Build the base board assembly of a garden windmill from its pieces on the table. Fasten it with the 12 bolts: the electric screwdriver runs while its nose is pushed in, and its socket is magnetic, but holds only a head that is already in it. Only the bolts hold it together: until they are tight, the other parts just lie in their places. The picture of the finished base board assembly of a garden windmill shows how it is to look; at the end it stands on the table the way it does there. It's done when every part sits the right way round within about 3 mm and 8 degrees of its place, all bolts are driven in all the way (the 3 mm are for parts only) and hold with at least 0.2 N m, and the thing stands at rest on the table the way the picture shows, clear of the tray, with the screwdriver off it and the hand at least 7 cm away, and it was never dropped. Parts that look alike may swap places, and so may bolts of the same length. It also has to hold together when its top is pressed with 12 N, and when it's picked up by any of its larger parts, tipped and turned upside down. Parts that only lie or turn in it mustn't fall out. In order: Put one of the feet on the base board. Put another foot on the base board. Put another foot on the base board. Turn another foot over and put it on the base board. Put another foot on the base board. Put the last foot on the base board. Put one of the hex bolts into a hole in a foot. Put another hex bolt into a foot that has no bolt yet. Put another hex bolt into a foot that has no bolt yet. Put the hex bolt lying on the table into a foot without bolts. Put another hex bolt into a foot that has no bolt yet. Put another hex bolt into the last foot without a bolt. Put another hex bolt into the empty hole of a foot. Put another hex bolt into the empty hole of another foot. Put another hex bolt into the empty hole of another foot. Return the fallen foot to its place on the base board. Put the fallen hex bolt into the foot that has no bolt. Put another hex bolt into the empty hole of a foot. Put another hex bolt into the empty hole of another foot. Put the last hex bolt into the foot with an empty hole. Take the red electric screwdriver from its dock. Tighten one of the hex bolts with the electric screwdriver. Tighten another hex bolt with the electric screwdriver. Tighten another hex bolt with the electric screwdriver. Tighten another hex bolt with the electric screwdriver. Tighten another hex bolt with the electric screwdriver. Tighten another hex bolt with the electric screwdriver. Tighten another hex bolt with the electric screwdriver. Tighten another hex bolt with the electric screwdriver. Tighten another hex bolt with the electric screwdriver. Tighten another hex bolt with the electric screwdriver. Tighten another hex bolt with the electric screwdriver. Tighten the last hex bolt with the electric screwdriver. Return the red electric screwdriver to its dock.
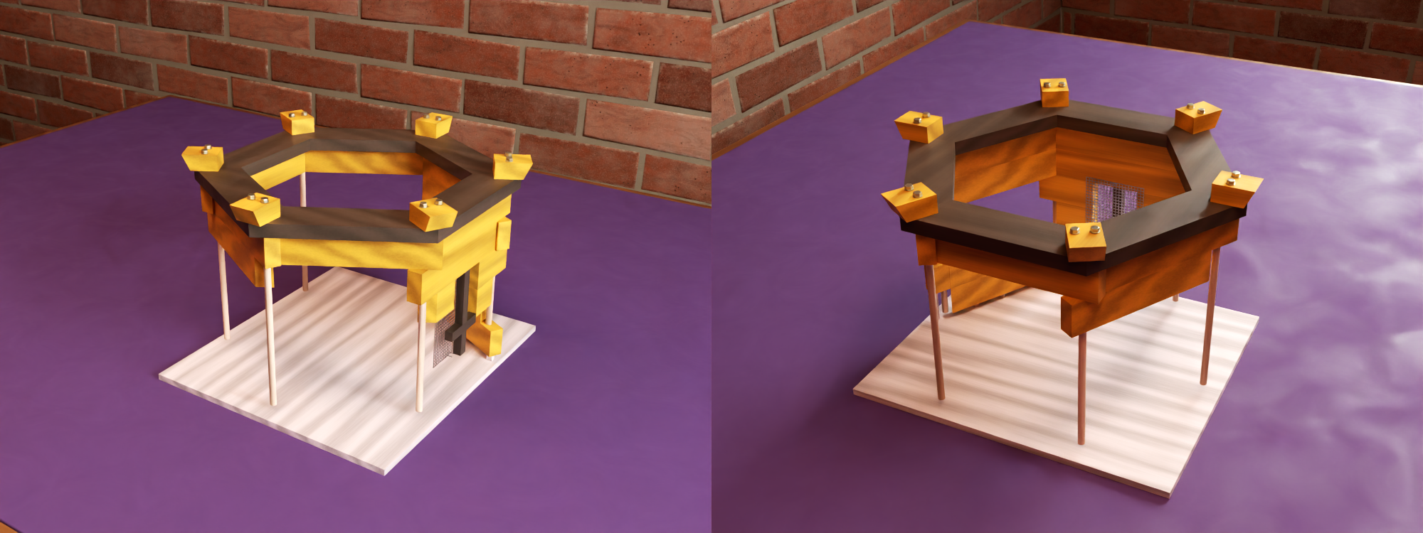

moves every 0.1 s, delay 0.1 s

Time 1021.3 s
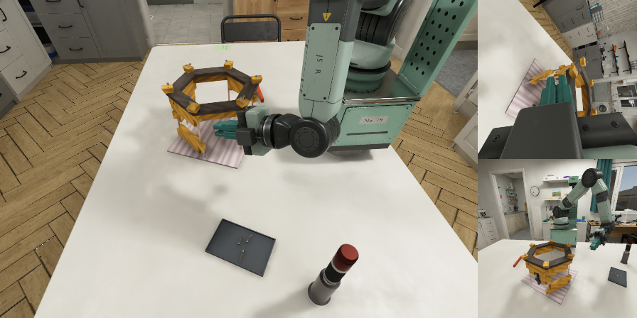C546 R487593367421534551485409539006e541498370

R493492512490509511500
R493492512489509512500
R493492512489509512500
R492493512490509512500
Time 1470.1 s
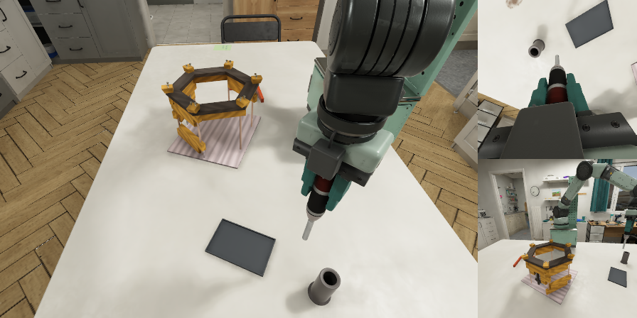C546 R529577309501600499425501566030e546485381

R469484539
R470485540
R470486541
R470486542
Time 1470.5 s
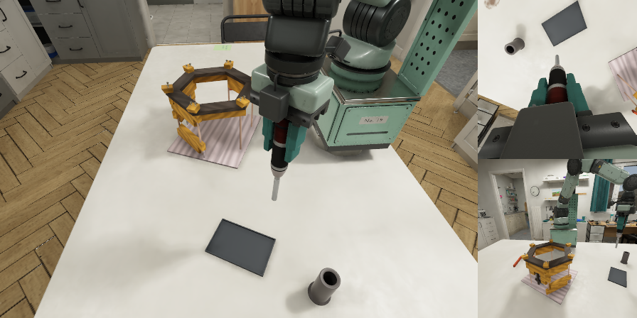C546 R516571326501600499425501566030e544478395

R471486540
R470486540
R471487540
R471488541
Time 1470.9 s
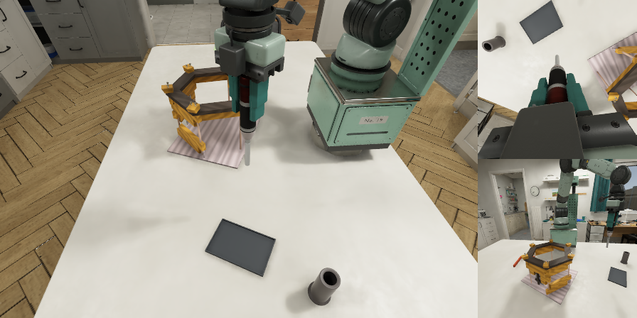C546 R503565344501600499425501566030e545474406

R472489541
R472489542
R472490542
R472490542
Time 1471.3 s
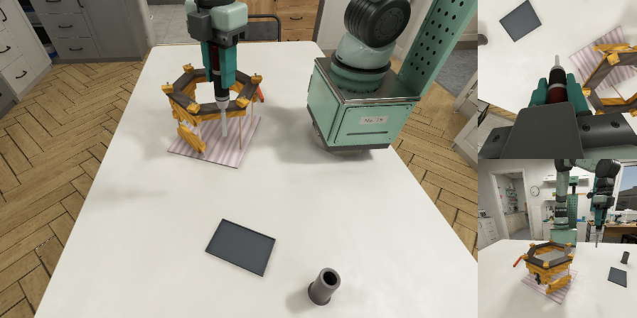C546 R490560363501600499425501566030e546472415

R473491542
R475493541
R477496537
R479499532
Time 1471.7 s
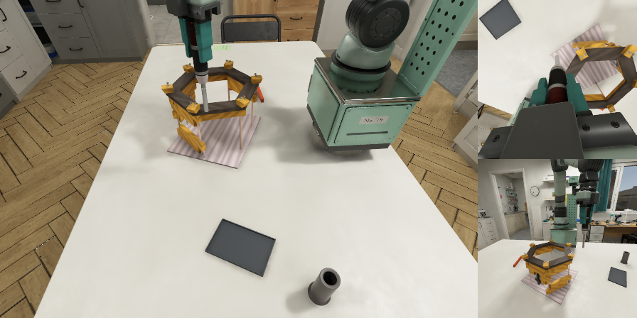C546 R479556381501600499425501566030e544472422

R484502525
R490505517
R495507510
R498505505
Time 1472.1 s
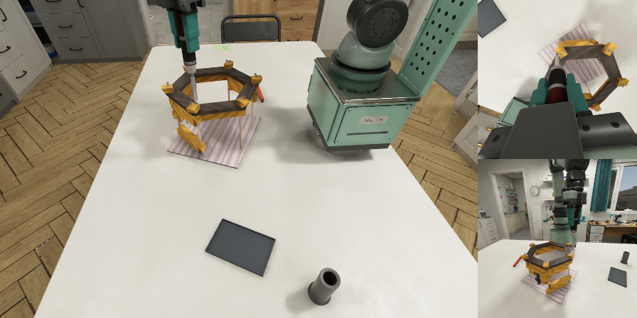C546 R472557393501600499425501566030e542473426

R499501501
hold
hold
hold
R500499500
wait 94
R499501500
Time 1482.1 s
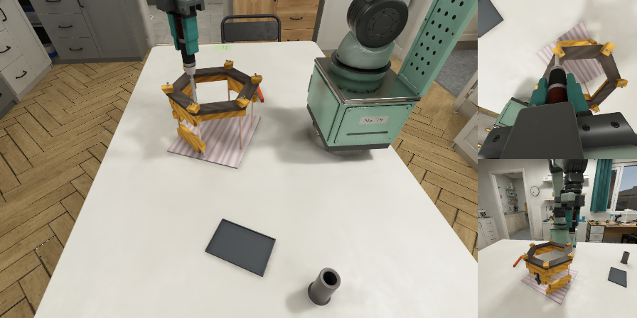C546 R471559394500600500425501566030e541473426

R499502500
R499502500
R500501500
hold
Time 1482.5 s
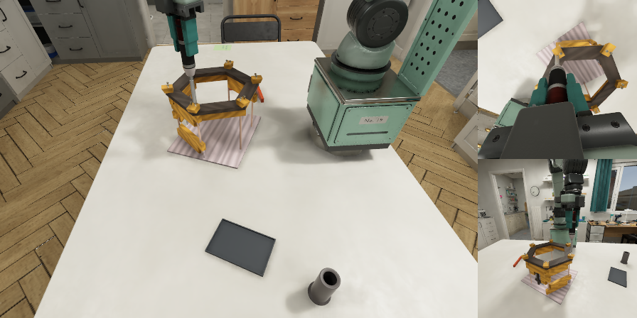C546 R471560394500600500425501566030e540474426

R500500500
R500501500e499500504
hold
R500500500
R500500500
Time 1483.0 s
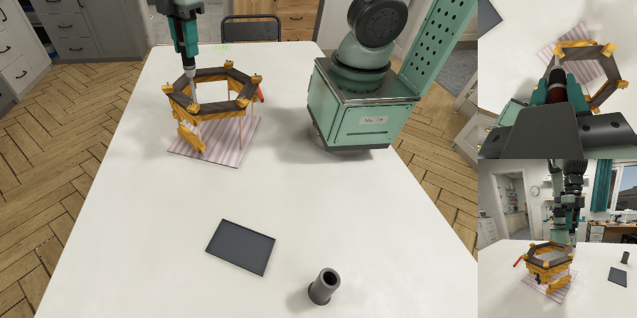C546 R471560394500600499425501566030e540474427

R500501500
hold
R500499500
hold
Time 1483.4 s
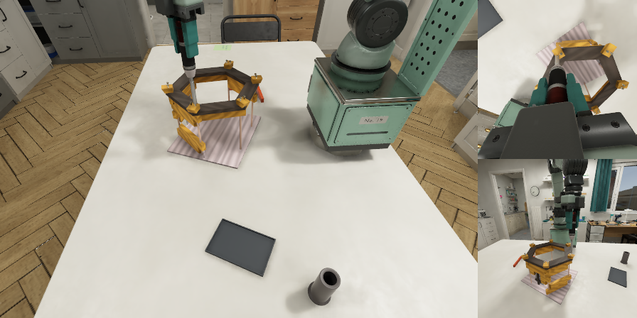C546 R471561394500600499425501566030e540474427

hold
hold
hold
hold
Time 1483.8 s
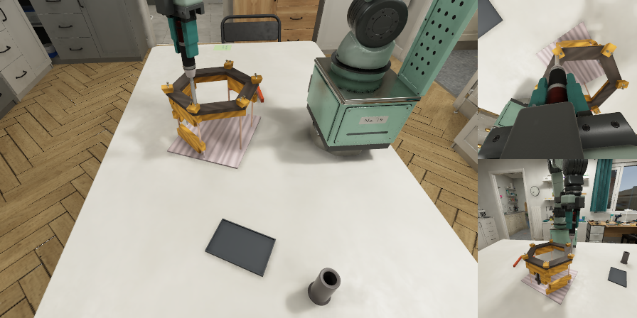C546 R471560394500600500425501566030e540474427

hold
hold
hold
hold
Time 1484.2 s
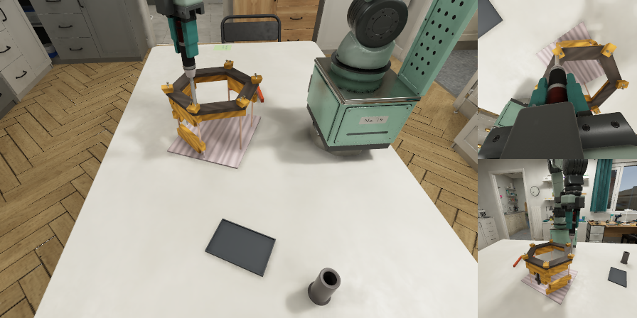C546 R471560394500600499425501566030e540474427

hold
hold
hold
hold
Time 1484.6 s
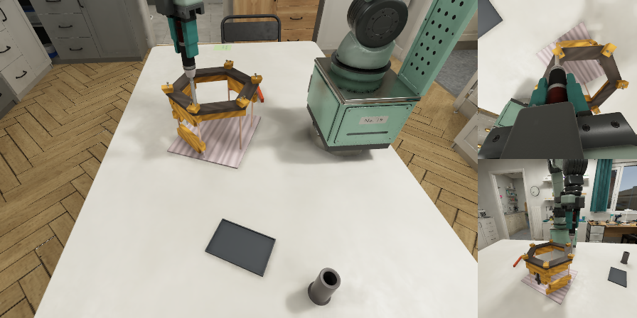C546 R471560394500600499425501566030e540474427

hold
hold
hold
hold
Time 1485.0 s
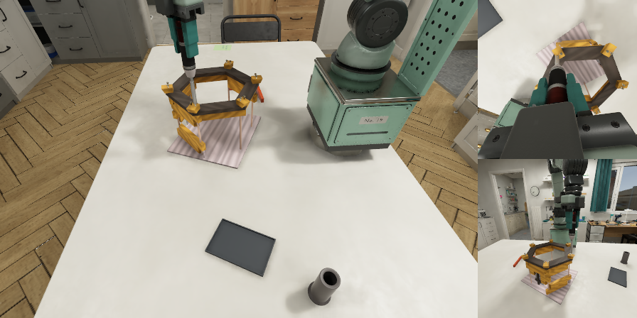C546 R471560394500600499425501566030e540474427

hold
hold
hold
hold
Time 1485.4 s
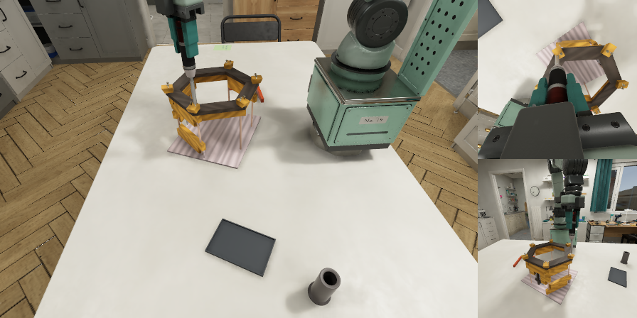C546 R471560394500600499425501566030e540474427

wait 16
R500501500
R500503500
R500505501
hold
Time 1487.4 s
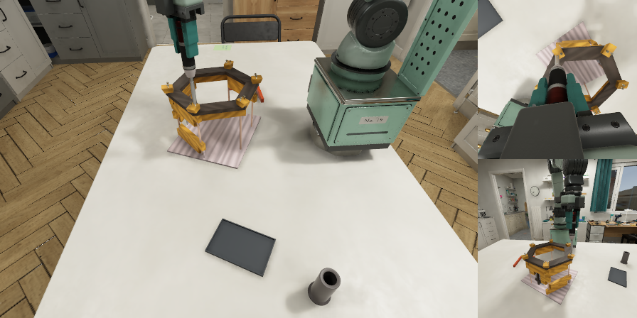C546 R471561394500600499425501566030e540474427

R501504501
R501504500
hold
R500504500
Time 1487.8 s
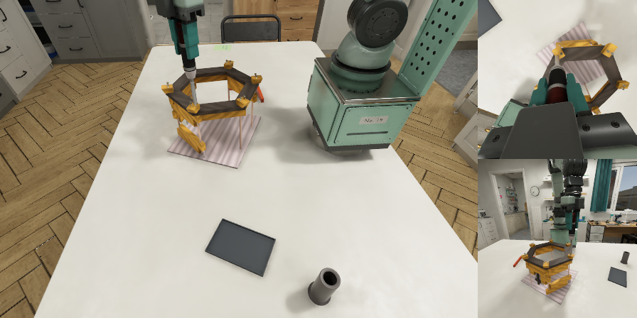C546 R471561394500600500425501566030e540474427

hold
R500504500
R500505500
hold
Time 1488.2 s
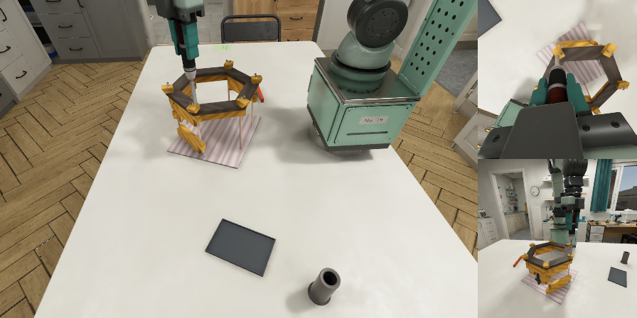C546 R471562394500600500425501566030e540474427

hold
hold
R500505500
hold
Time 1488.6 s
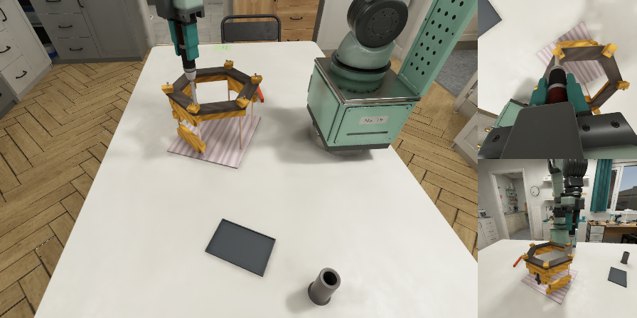C546 R471562394501600500425501566030e539474427

hold
hold
hold
R500505500
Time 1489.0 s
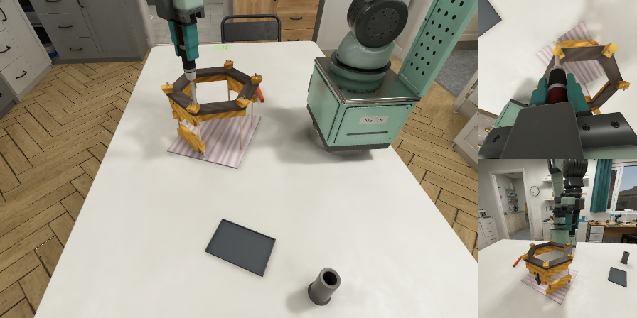C546 R471562394501600500425501566030e539474427

hold
hold
hold
hold
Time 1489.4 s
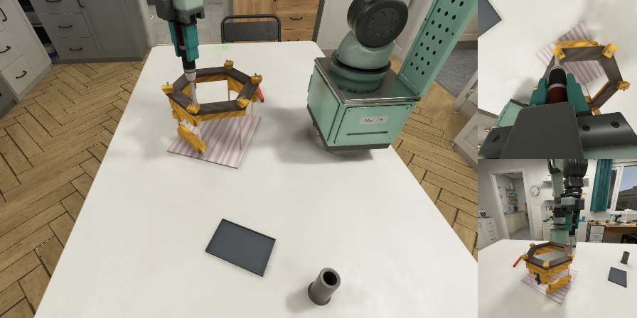C546 R471562394501600500425501566030e539475427

R501505500
hold
hold
R500504500
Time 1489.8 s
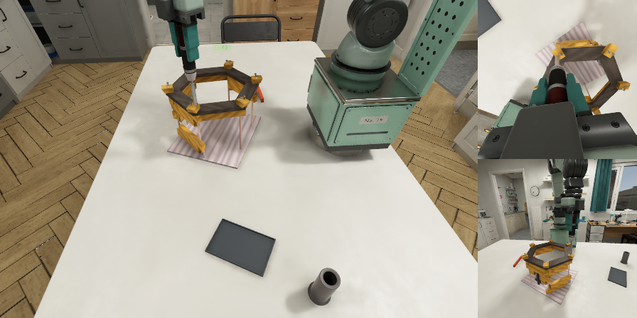C546 R471563394500600500425500566030e539474427

hold
R500505500
hold
hold
